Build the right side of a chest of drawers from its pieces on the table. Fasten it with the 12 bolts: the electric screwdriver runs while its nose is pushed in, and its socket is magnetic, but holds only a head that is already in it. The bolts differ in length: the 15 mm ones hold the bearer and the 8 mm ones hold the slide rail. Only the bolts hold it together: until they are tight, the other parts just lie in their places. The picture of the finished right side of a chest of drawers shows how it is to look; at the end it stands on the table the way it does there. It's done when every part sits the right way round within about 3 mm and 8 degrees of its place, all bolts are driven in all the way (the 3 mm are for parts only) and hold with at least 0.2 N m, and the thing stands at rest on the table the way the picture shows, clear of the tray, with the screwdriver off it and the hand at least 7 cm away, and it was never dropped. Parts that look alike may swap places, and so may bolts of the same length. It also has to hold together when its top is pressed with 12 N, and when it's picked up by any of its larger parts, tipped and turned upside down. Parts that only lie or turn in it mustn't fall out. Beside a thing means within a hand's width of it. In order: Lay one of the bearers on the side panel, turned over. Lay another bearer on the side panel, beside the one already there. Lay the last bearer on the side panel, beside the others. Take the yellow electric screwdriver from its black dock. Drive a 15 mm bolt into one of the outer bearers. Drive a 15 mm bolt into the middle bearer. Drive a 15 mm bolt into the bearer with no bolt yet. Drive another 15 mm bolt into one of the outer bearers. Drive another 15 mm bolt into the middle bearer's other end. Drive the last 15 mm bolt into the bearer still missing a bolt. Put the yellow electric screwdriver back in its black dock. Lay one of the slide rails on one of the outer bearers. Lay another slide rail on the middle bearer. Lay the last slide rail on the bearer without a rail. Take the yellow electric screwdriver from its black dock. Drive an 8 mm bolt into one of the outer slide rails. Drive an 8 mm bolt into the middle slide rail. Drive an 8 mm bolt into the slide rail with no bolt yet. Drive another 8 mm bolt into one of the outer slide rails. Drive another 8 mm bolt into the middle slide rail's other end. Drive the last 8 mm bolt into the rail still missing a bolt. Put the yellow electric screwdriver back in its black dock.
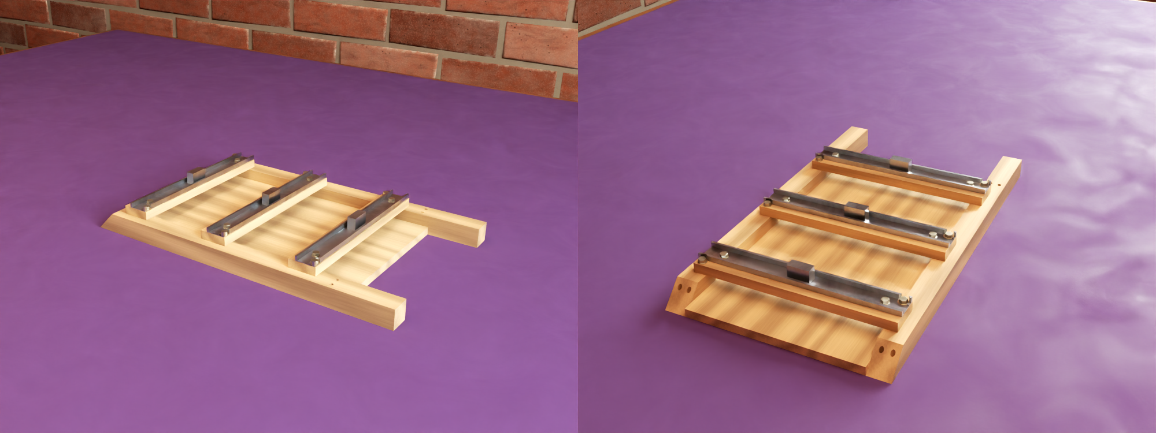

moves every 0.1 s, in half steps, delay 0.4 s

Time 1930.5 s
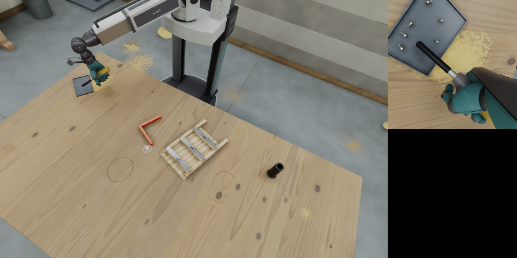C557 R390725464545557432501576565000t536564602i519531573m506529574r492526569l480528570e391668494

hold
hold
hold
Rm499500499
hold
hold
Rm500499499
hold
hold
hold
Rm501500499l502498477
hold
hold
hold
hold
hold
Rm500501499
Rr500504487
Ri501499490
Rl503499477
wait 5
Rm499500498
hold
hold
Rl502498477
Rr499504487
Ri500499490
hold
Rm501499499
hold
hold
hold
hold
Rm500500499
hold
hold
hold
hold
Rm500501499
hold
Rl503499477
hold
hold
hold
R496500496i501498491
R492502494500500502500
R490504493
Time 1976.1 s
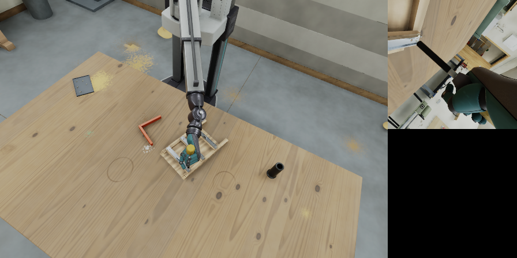C557 R502697334427510432568517429000t535565602i519532574m506529574r492526569l480528569e517676411

Rt498504497
hold
Rm500500499
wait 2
Rm501500499
hold
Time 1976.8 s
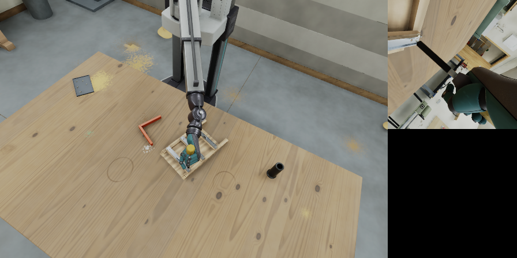C557 R502697334427510432568517429000t535565601i519532574m505529574r492526569l480528569e517676411

Ri501498493m501499498l503499478
hold
hold
Rr500504486
Rm500500499
hold
Rt497504499
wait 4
Rt498505497m499500499
hold
hold
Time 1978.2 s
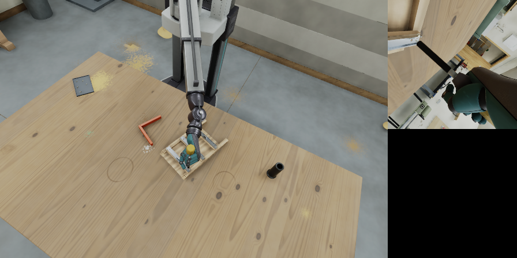C557 R502697334427510432568517429000t534565603i519532574m506529574r492526569l480528569e517676411

Rt498504497
Rt499501499
Rt500500499
hold
Rm501500499
hold
Rr500503486
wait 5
Ri501499493
hold
hold
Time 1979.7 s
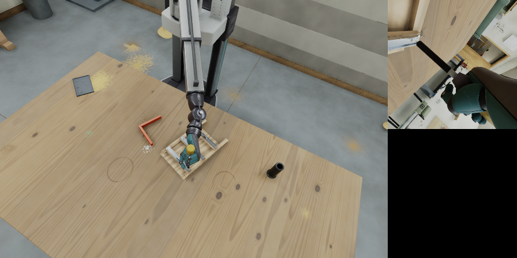C557 R502697334427510432568517429000t536564602i519531573m506529574r492526569l480528569e517676411

hold
hold
hold
Rm499500498
hold
Rr499503487
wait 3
Rm501499499
Ri500500493l502499478
hold
hold
Rl503499478
Rt498502499r500504487
Rm500500498
Rt498503499
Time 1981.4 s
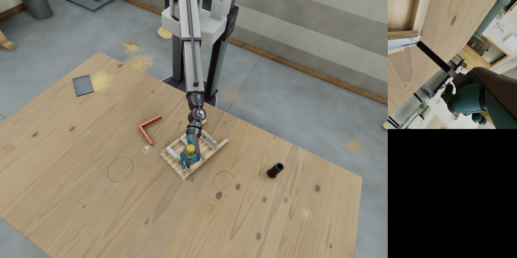C557 R502697334427510432568517429000t536564602i519532573m506528574r491526569l480528569e517676411

Rt498503499i501499494
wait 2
Rt497503499
Rm500501499
Rt497504499
hold
Rt498504498
hold
Rt499502498
Rt500501499
hold
Rm499499499
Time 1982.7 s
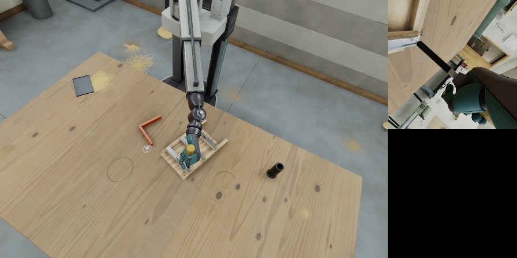C557 R502697334427510432568517429000t536564603i519532574m506529574r492526569l480528569e517676411

Rr500503486
hold
Rm500500498
Rl503499478
hold
Rm501500499
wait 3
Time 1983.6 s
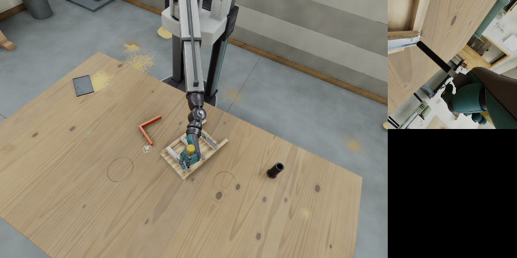C557 R502697334427510432568517429000t536564603i519532574m505529574r492526569l480528569e517676411

hold
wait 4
Ri500498493
hold
hold
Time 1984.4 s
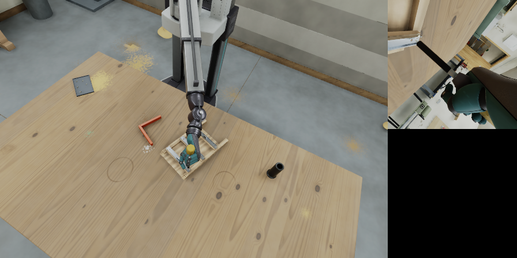C557 R502697334427510432568517429000t536564603i519532574m506529574r492526569l480528569e517676411

hold
hold
hold
Rm499500499
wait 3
Ri501499493
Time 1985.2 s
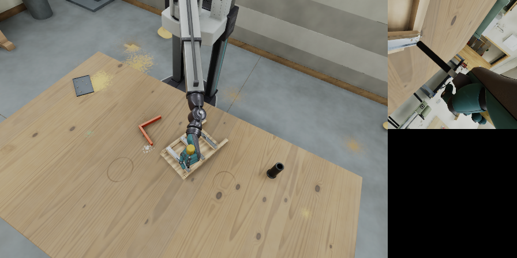C557 R502697334427510432568517429000t536564603i519531573m506529574r492526569l480528569e517676411

hold
Rm501500499
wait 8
Ri501499494
hold
Rr500504487
hold
hold
hold
hold
Rr499503487
hold
Rm499500499
hold
hold
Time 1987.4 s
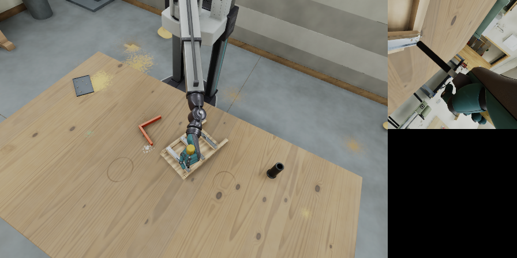C557 R502697334427510432568517429000t536564603i519531574m505529574r491526569l480528569e517676411

Ri500500493
hold
Rm501500499
hold
hold
hold
hold
Ri501499494r500504487
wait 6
Rr500503486
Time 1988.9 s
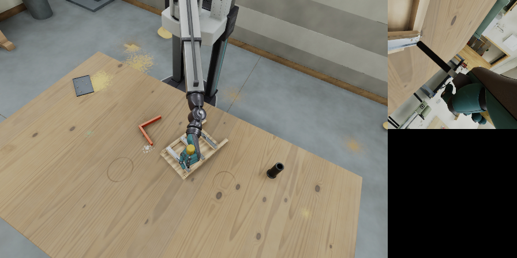C557 R502697334427510432568517429000t536564603i519532573m506529574r492526569l480528569e517676411

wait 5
Rm499500499
hold
hold
hold
hold
Rm501500499
hold
hold
hold
hold
Ri500498494
hold
